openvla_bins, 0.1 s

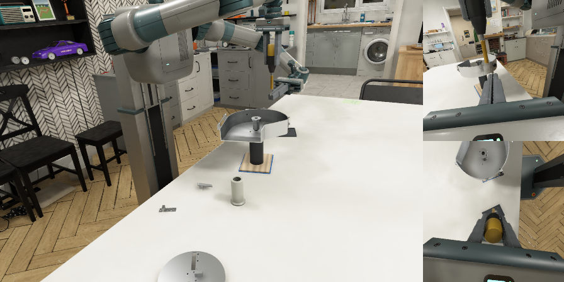R 246 -323 1161, 7 91 42, -71 -24 66, 36. L 266 -196 1247, -66 49 -57, -73 -24 64, 2. Base. Camera 563, -8 -91 -42

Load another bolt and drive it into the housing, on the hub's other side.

128 129 128 128 128 128 0 128 128 128 128 128 128 0 128 128 128
